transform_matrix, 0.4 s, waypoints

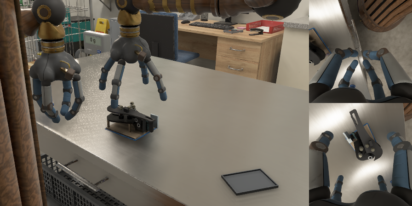R 585 -152 123, 4 0 -100, 25 97 1, 195, tips 0 -112 179, 110 0 179, 0 109 179, -110 0 179. L 404 16 108, 0 0 -100, -100 3 0, 29, tips 0 24 179, 24 0 179, 0 -24 179, -23 1 179. Base. Camera -404 -375 488, 92 14 -37, 15 -99 1
right matrix: -0.966 0.255 0.036 0.585 0.255 0.967 -0.001 -0.152 -0.035 0.008 -0.999 0.123; gripper: 0.195; thumb: 0.000 -0.112 0.179; index: 0.110 0.000 0.179; middle: 0.000 0.109 0.179; ring: -0.110 0.000 0.179
left matrix: -0.029 -1.000 -0.002 0.404 -1.000 0.029 0.002 0.016 -0.002 0.002 -1.000 0.108; gripper: 0.029; thumb: 0.000 0.024 0.179; index: 0.024 0.000 0.179; middle: 0.000 -0.024 0.179; ring: -0.023 0.001 0.179
base: 0.000 0.000 0.000

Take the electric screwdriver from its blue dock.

right matrix: -0.972 0.229 0.051 0.581 0.229 0.973 -0.005 -0.158 -0.051 0.007 -0.999 0.154; thumb: 0.000 -0.109 0.179; index: 0.109 0.000 0.179; middle: 0.000 0.110 0.179
left matrix: -0.028 -1.000 -0.002 0.404 -1.000 0.028 0.002 0.016 -0.002 0.002 -1.000 0.108; gripper: 0.028; ring: -0.024 0.000 0.179
